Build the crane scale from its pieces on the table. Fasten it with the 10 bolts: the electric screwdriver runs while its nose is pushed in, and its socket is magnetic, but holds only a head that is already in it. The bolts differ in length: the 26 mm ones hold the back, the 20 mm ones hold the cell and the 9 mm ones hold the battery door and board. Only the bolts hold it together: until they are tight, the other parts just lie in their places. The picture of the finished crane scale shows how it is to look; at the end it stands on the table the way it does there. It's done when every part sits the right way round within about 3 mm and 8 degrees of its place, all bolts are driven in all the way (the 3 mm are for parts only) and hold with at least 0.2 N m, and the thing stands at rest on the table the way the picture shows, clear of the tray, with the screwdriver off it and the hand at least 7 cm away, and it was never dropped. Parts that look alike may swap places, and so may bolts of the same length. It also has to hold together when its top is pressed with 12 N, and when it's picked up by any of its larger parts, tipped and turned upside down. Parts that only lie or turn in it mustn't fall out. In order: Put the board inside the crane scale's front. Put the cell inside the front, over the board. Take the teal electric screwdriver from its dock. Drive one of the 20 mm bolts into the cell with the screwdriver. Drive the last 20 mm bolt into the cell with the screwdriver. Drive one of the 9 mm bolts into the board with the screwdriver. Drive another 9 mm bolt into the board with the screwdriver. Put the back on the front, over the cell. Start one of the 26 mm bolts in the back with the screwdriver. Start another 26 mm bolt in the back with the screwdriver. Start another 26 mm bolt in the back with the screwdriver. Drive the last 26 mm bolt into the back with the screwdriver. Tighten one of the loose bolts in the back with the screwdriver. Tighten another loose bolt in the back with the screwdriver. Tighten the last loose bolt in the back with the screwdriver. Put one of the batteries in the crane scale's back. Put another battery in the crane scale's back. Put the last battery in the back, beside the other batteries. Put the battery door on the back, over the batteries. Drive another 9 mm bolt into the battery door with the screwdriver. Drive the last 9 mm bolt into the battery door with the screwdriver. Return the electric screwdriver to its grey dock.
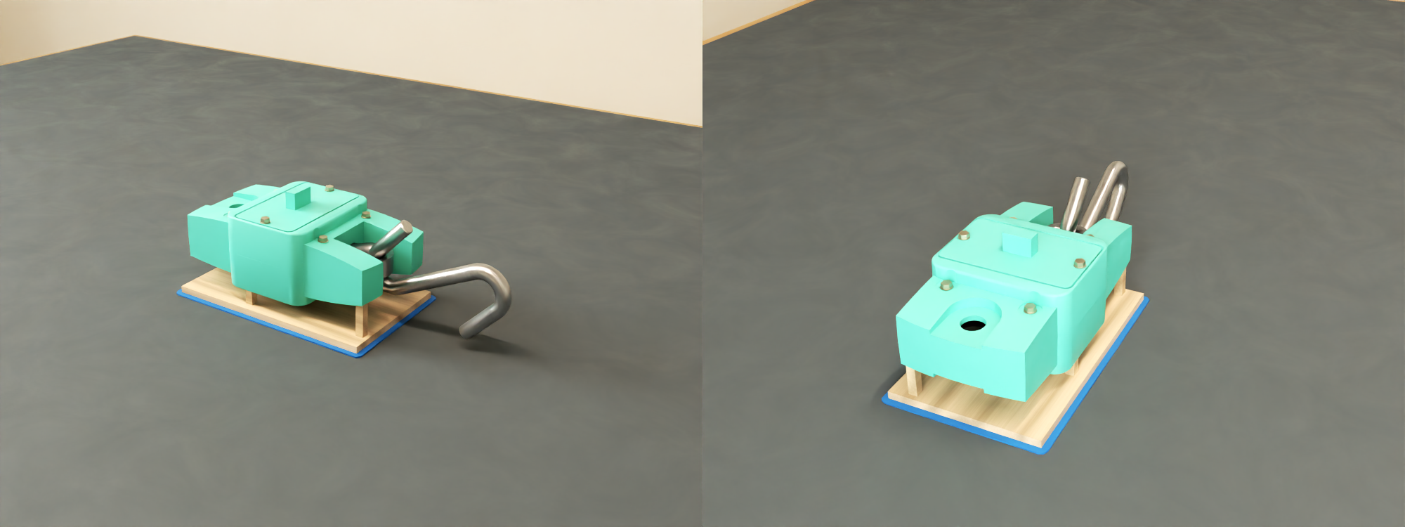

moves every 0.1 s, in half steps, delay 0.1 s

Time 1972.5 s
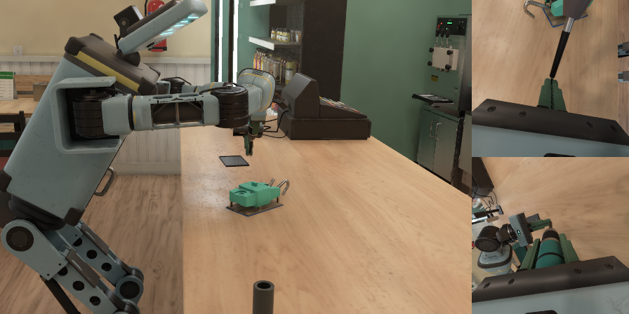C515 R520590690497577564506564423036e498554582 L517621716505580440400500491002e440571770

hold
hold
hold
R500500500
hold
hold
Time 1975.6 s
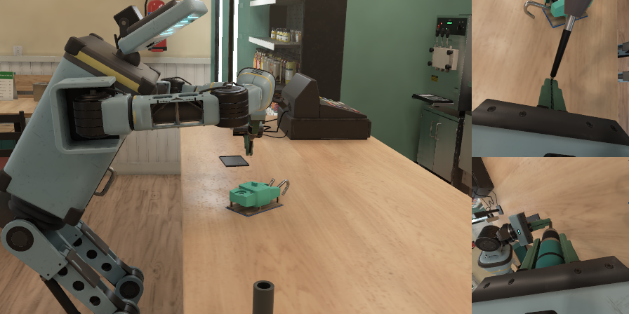C515 R519589690497577564506564423036e498554581 L517621716505580440400500491002e440571770

R500500502
hold
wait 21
R500500500
R500502502
R500506504
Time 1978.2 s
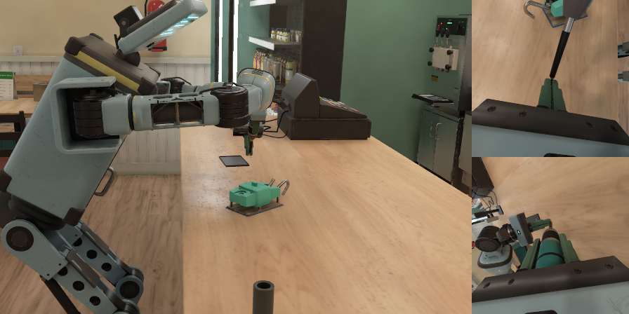C515 R520590690497577564506564423036e498554582 L517621716505580440400500491002e440571770

R498508506
R499508508 L500496498
R499506508
R498506506
R496506506
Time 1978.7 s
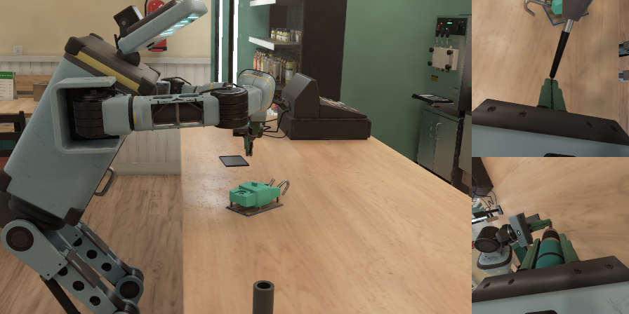C515 R520591691497577564506564423036e498555583 L517621717505581441400500491001e440571770

hold
hold
R496504506
R498502504
R500498496
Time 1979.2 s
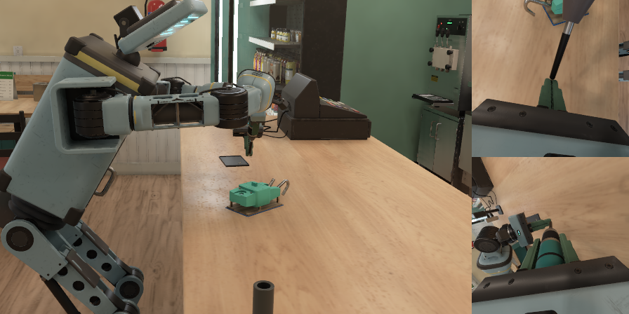C515 R519591692497577564506564423036e498555583 L517621717505581441400500491001e440571770

R500494492
hold
hold
hold
hold
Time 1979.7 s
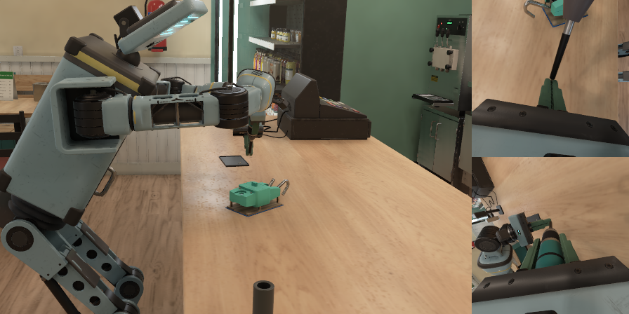C515 R519590691497577564506564424036e498555582 L517621716505580441400500491002e440571770

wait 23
R500500502
R500504504
R500508506
R500508506
R500506506
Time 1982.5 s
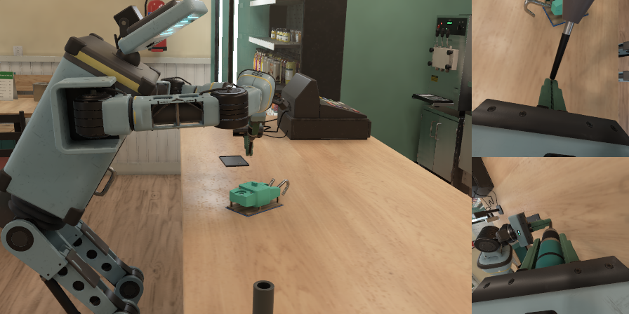C515 R519591691497577564506564424036e498555583 L517621717505581441400500491002e440571770

R498506506
R498508504
hold
R502504504
R502502504
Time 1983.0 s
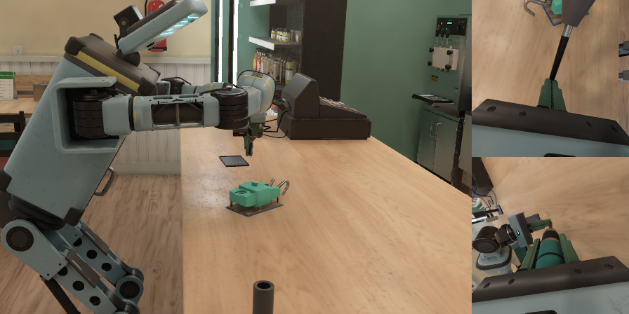C515 R519591692497577564506564424036e498556584 L517621717505581441400500491002e440571770

hold
R500496498
R501490492
R501492492
hold
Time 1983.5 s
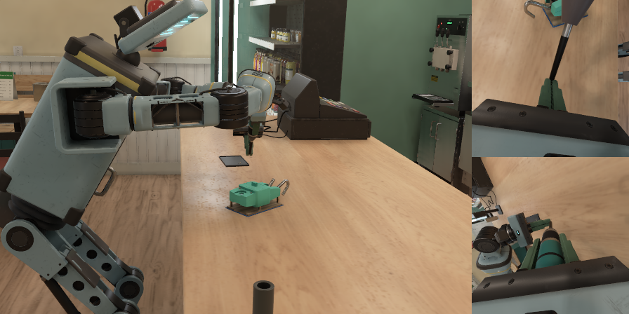C515 R520590691497577564506564423036e498555583 L517620716505580440400500491002e440571770

hold
hold
hold
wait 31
L498502500500500500514
L498502500500500500508
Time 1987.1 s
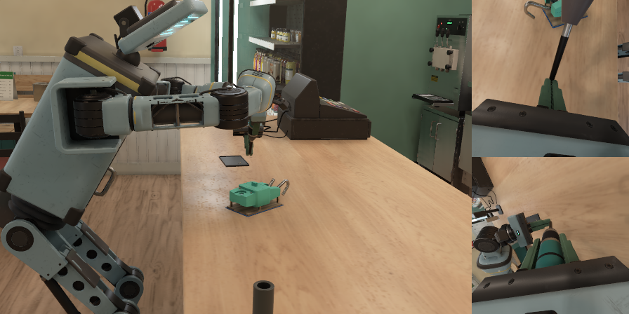C515 R520591691497577564506564424036e498555583 L517621716505580440400500491004e440571770

hold
hold
hold
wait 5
R500496498 L500496502
R500494498 L500490504
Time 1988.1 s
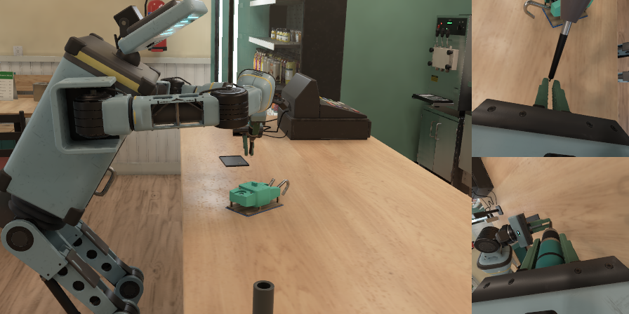C515 R520590691497577564506564423036e498555582 L517621716505580440400500491009e440571770

R500492496 L499484510
R500490492 L499478516502502498500
R499486482498500500500 L498482526506508494500
R502484466492500499500 L496494534509520487500
R505486444484500499500 L495508544517534479506
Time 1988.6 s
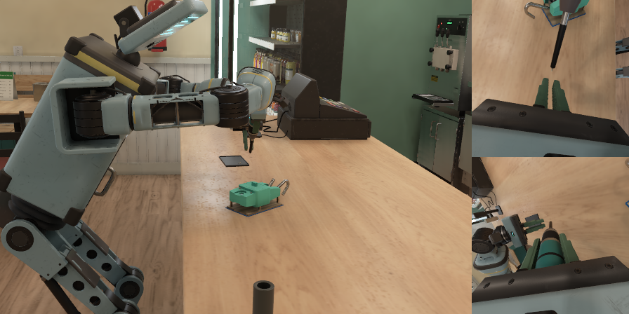C515 R520588686498579562507562421036e499552579 L516617722505582443400505499009e438569771

R509492421474500498500 L493522555524548472500
R512494401466500498500 L494530561528558470496
R513490391462500498500e494452460 L494534563528564470500
R513488387462498496500 L492534563528566472500
R511486389462498496500 L490534565529568476500
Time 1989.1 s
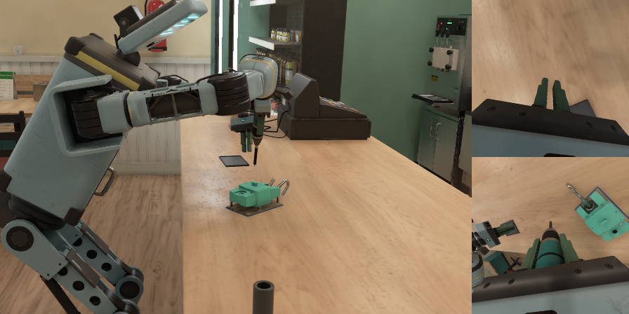C515 R523586663499593538508538408036e498544571 L515624737503592461416524548012e437569772

R509488393460500498500 L490532563529570480500
R514488395462500498500 L488534563529570482500e492494504
R512490409468500498500 L488534563527570486500
R508496433476500499500e491478485 L490532561527570490500
R504500460486500499500 L491530555526564494500
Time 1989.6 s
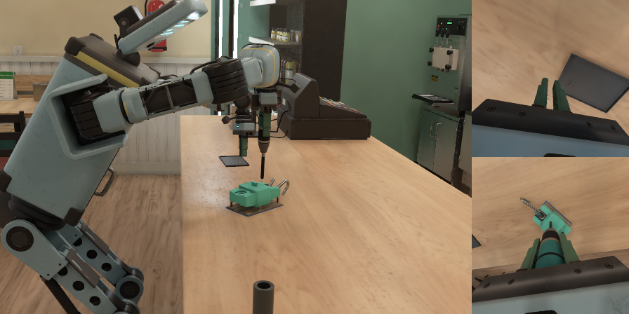C515 R526583636501600506509506401036e496536563 L512632754501599485469515594012e435569773

R501504482 L491524547520554497500
R500504498498500500500 L494514534514540499500
R502506502 L495508522510526499500
L497504510506514500500
hold
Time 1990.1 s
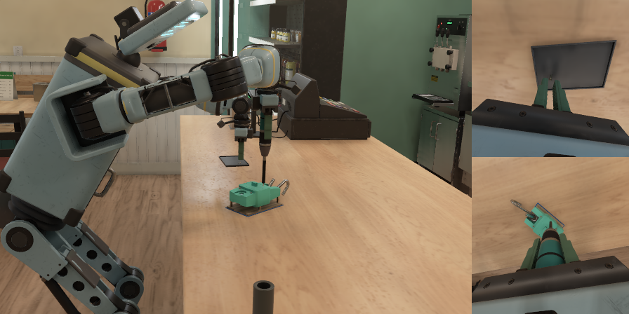C515 R526585633501600501509501400036e495534562 L510637764500600499508501600012e434570773

hold
L500500500
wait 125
R498500500
R498502500
R498506500
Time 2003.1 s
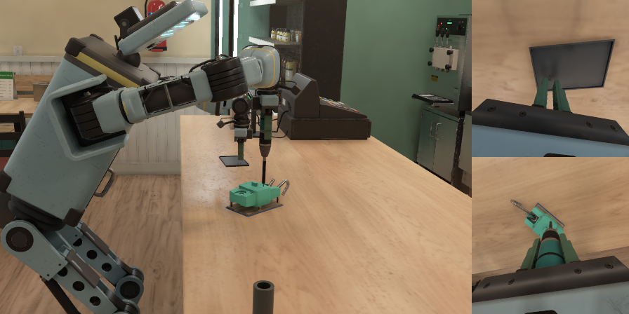C515 R526585633501600501509501400036e495534562 L510638764500600500509500600012e434570773

R496508500
R496506498
R498506498
hold
R500502500
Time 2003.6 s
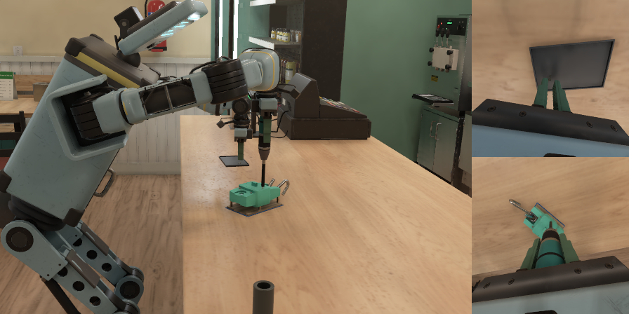C515 R525588633502600501509501400036e495536561 L510638764500600500509500600012e434570773

hold
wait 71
R500500500
R500502500
R500504500
R498506500
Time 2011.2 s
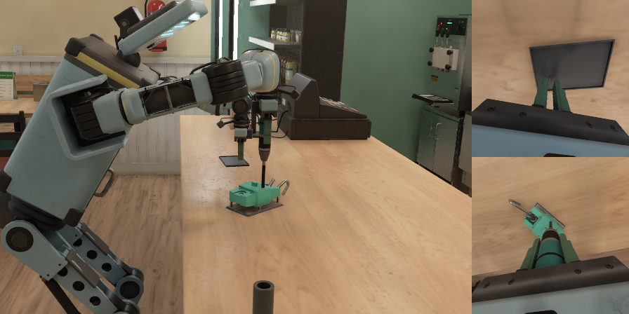C515 R526589633502600501509501400036e495536561 L510638764500600500509500600012e434570773

R498508500
R498508500
hold
hold
R500506498
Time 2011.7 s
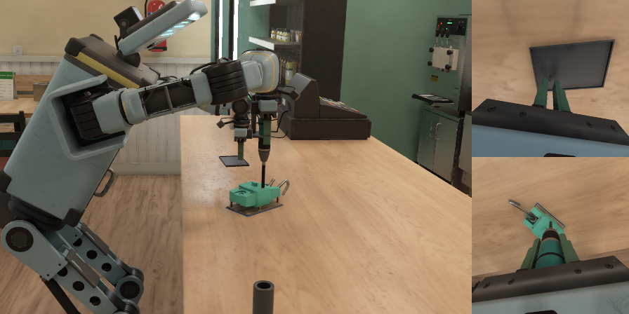C515 R525589633502600501509501400036e496536561 L510638764500600500509500600012e434570773

R500508498
hold
hold
hold
R500508498
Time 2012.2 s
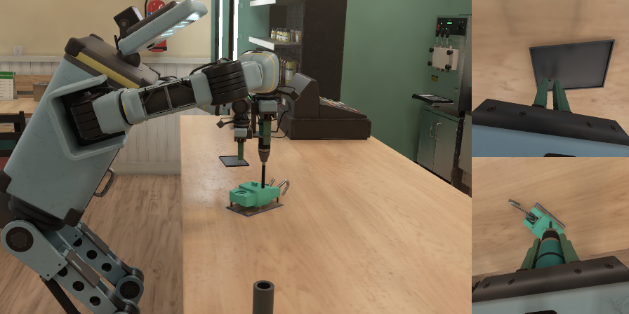C515 R525589633502600502509501400036e496536561 L510638764500600500509500600012e434570773

hold
hold
hold
hold
hold
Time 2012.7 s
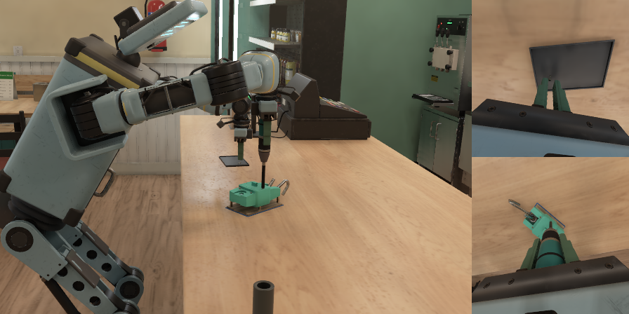C515 R526589633502600502509501400036e496537561 L510638764500600500509500600012e434570773

R500508500
hold
R500506500498500500500
hold
R502506498
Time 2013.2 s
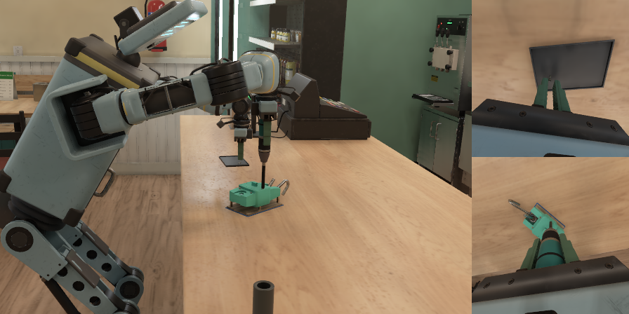C515 R525590633502600501509501400036e496537561 L510638764500600500509500600012e434570773

R502508498
hold
hold
R500506498
hold
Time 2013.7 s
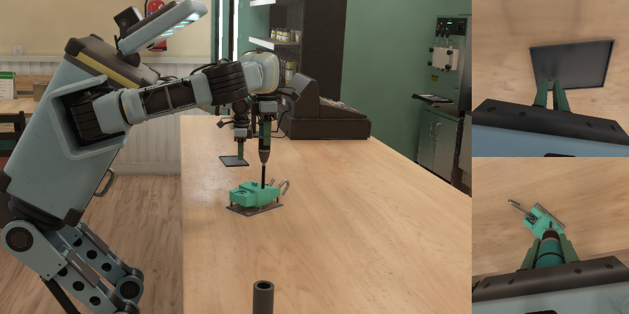C515 R526590633502600501509501400036e496537561 L510638764500600500509500600012e434570773

hold
R500506500
hold
R500508498
hold
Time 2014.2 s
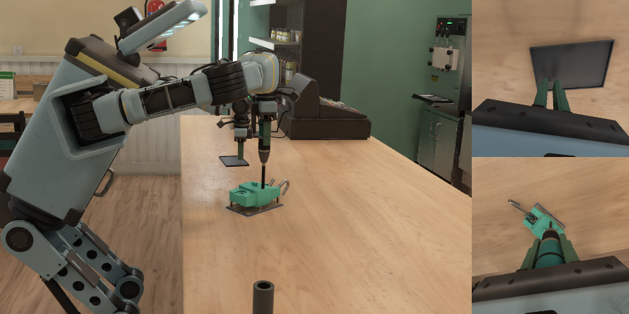C515 R525590633502600501509501400036e496537561 L510638764500600500509500600012e434570773

hold
hold
R502506500
hold
hold
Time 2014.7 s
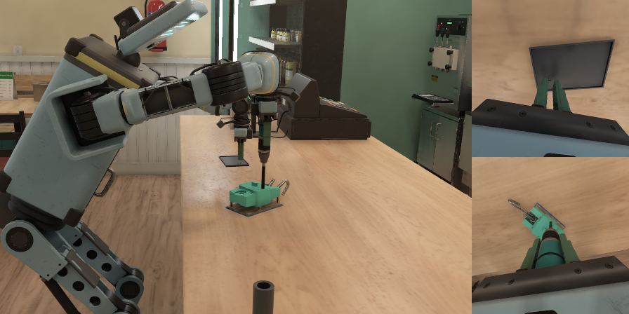C515 R526590633502600501509501400036e496537561 L510638764500600500509500600012e434570773

R502506498
hold
hold
R500508498
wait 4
R502508498
hold
R500508498
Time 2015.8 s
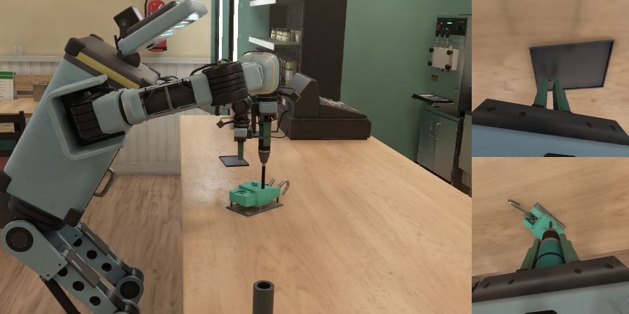C515 R526590633502600501509501400036e496537561 L510638764500600500509500600012e434570773

hold
hold
hold
hold
hold
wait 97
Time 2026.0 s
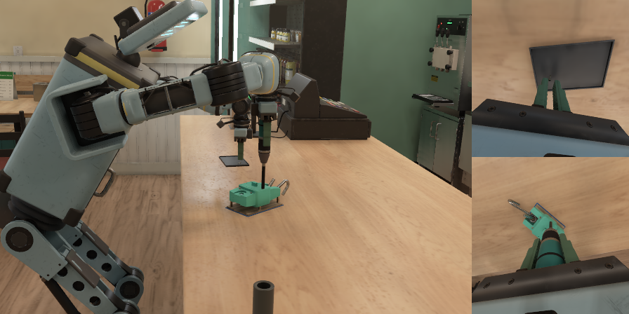C515 R525590633502600501509501400036e496537561 L510638764500600500509500600012e434570773

hold
hold
hold
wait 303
R500506498 L500500500500504500503
R500504498 L500500500500510500500
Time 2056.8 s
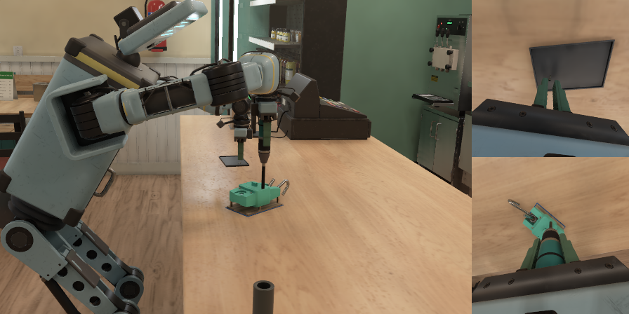C515 R525590633502600501509501400036e496537561 L510638764500600500509500600012e434570773

R500500498 L500500500500518500495
R500494498 L498500500500534500500
R502486500 L498500500500550500500e498492502
R502474502 L498500500500564500500
R501464510502500500500 L498498498500574500500
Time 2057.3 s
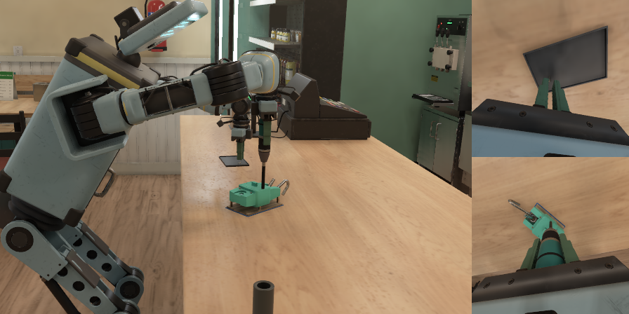C515 R526589633502600501509501400036e496537561 L510638764500600500535500594009e434570773

R498468528510500501500 L496500498500580500500
R495478552518500501500 L496502498500580500500
R493492581528500502500e505510522 L496500498500580500500
R490502603538500502500 L496500498500582500500
R491508613542500501500 L496502500500582500500
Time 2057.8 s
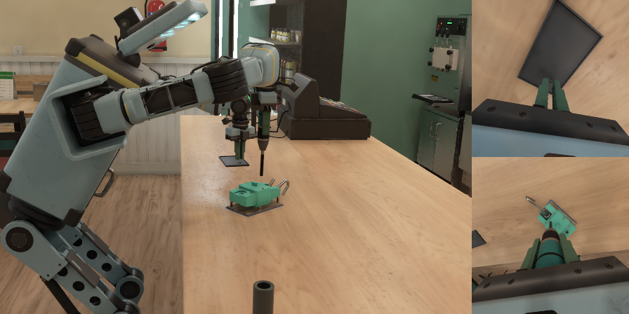C515 R525583644500599514509514401036e496536565 L509637763500600500589500545009e433569774

R489512617542500503500 L496504500500582500500
R489510615542500503500 L498498500500580500500
R489510609540500504500e506540536 L496498500500580500500
R492506595536500502500 L496500498500582500500e496496504
R495498574528500502500 L496500498500582500500
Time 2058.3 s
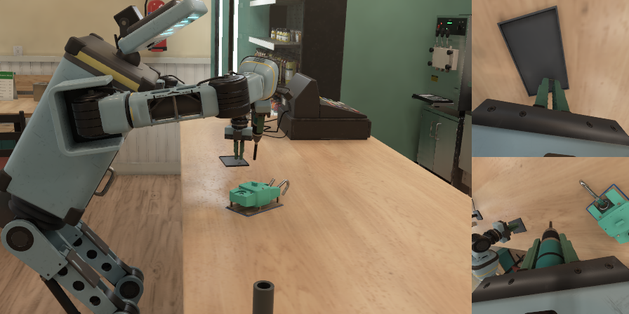C515 R522586675498586551507551414036e498547575 L508638763500600500595500469009e432570774

R499492546520500501500 L498496498498580498500
R499500524512500501500 L494502498500580500500
L496498500500580500500
L496498500500576500500
L496500500500564500500
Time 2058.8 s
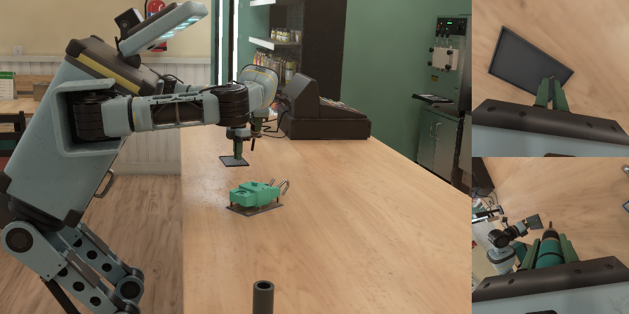C515 R522586687497577564507564423036e499553580 L506637763500600500546500411009e432569775

L498500500500550500500e500494500
L498500500500534500500
L498500500500520500500
hold
L500500500500502500500
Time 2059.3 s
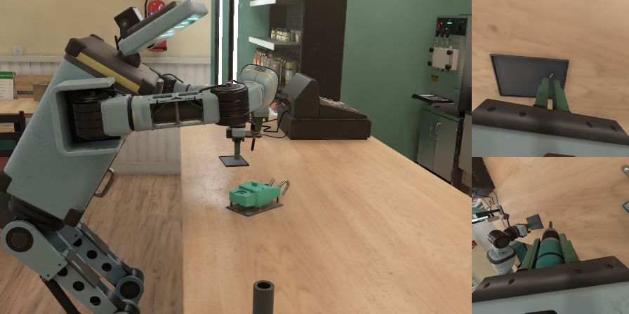C515 R522586687497577564507564423036e499552580 L506637763500600500506500400009e431568775

hold
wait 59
L500502500500498500500
L500504500500496500500
L498510500500494500500
L498514500500492500500
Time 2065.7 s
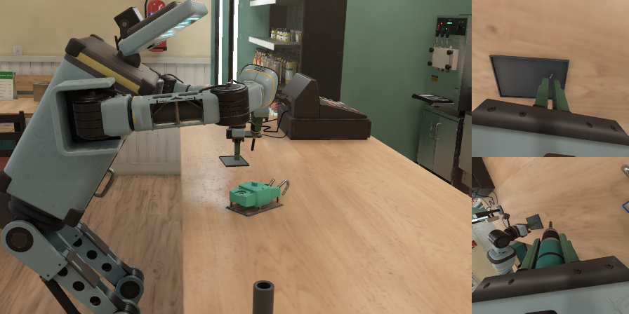C515 R522586687497577564507564423036e499552580 L506638763500600500506500400009e431568775

L500516500500494500500
L500514500
L500512500
L500508500
L500506500
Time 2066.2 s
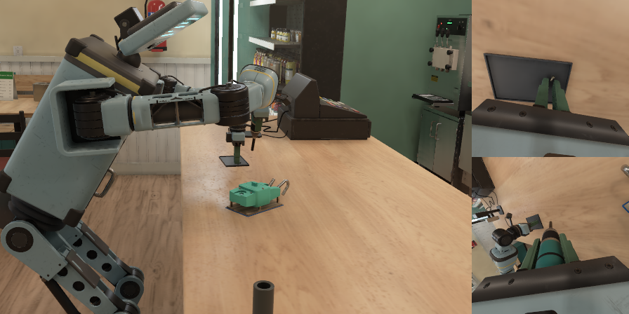C515 R522586687497577564507564423036e499552580 L506642763500600500510500401009e432570774

hold
L498502500500498500497
hold
L500504498500500500497
hold
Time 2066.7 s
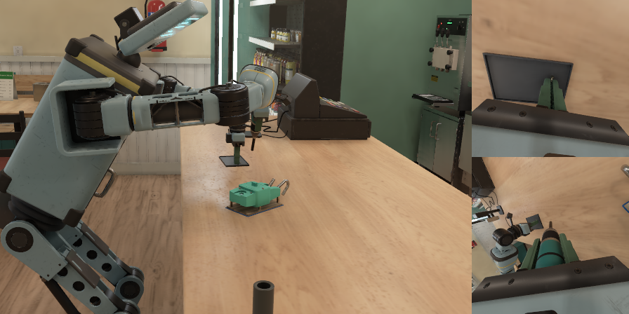C515 R522586687497577564507564423036e499552580 L506642764500600500511500401002e432570774

hold
L500502500500500500497
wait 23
L500498500
L498492498
L498482500
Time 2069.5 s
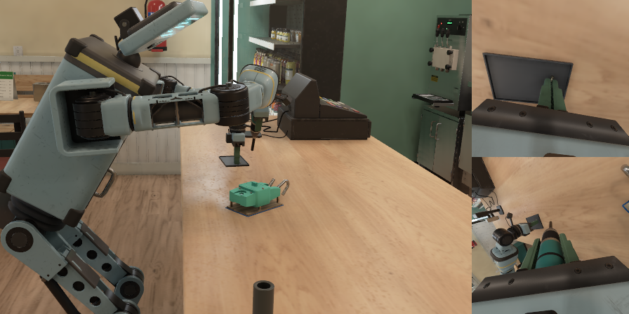C515 R522586687497577564507564423036e499552580 L506642763500600500511500401002e432570774

R498498500 L500476500498496500500
L502476494496482500500
L503480486496464500500
L505484478492442500500
L504486472490426503500
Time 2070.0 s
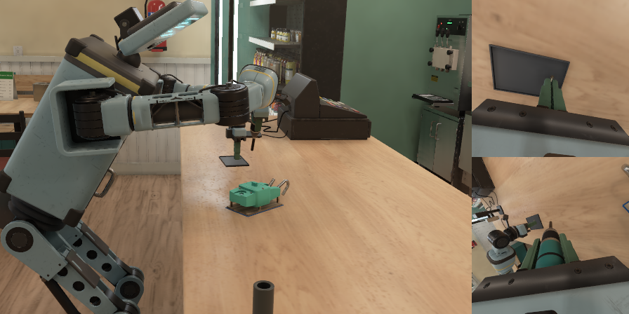C515 R521586687497577564507564423036e499552580 L506637762500600498525498403002e431569775

L504488470488420505500e504494500
L506492468488416505500
L506490470488414507500
L506490470487416511500
L508492469487416513500
